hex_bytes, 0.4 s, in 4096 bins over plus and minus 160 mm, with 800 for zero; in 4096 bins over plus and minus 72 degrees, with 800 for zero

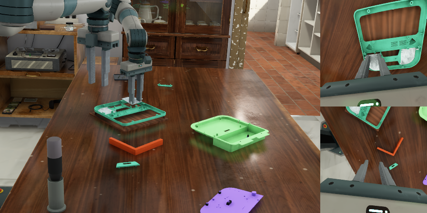R -183 423 1428, 0 100 1, 88 0 -48, 40. L -76 601 1787, -1 100 8, -75 5 -66, 28. Base. Camera 654, 1 33 94, 100 -4 0

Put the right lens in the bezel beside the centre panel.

800800800800800800B057FD80984D800800800BED800800800
